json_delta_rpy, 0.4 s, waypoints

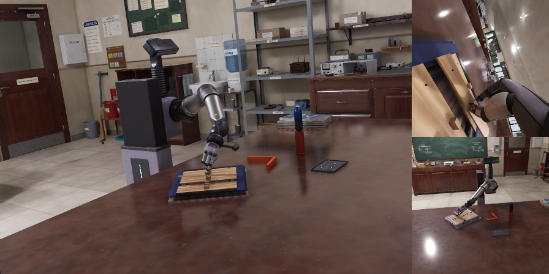R -394 -621 69, -46 17 -87, -79 -53 31, 0, tips 13 31 104, 14 46 105, 5 38 53, -9 36 47. Base. Camera -1614 -1618 526, 76 62 -20, 61 -79 -11

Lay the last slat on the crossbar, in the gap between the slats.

{"arm": {"position": {"x": -3.4, "y": 5.3, "z": -15.4}, "rotation": {"roll": -1.2, "pitch": 0.4, "yaw": -0.3}, "thumb": {"thumb_x": 1.0, "thumb_y": 10.5, "thumb_z": -3.9}, "index": {"index_x": 0.8, "index_y": -10.0, "index_z": -3.5}, "middle": {"middle_x": 0.0, "middle_y": 0.0, "middle_z": -0.1}, "ring": {"ring_x": 0.0, "ring_y": 0.0, "ring_z": -0.1}}, "base": {"forward": -0.1, "left": 0.0, "turn_left": 0.0}}
